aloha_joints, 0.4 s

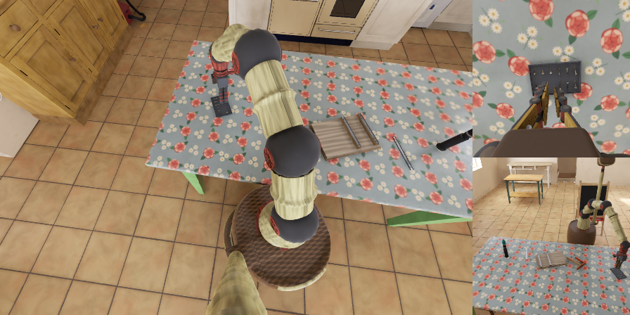R joints -1 35 28 66 1 51 -85, 729 18 836, 0 1 -100, 100 -7 0, 11. Torso joints 164. Base. Camera 36 173 1631, 38 -13 -92, -31 -95 0
[-0.022, 0.609, 0.487, 1.149, 0.011, 0.896, -1.484, 0.09, 0.164, 0.000, 0.000, 0.000]

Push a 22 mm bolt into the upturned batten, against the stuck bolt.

[-0.069, 0.705, 0.458, 1.062, 0.004, 0.908, -1.535, 0.09, 0.164, 0.000, 0.000, 0.000]
